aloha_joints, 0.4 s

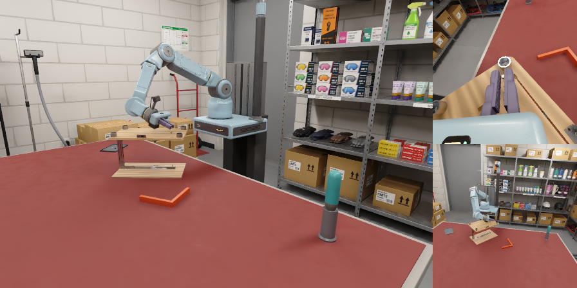R joints 7 60 23 87 29 80 20, 576 238 219, -32 88 -36, 94 34 0, 7. Torso joints 590. Base. Camera 1219 1221 450, -66 -71 -26, -73 68 1
[0.124, 1.040, 0.400, 1.523, 0.514, 1.388, 0.355, 0.10, 0.590, 0.000, 0.000, 0.000]

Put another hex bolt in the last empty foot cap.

[0.095, 1.032, 0.406, 1.544, 0.556, 1.349, 0.363, 0.11, 0.590, 0.000, 0.000, 0.000]
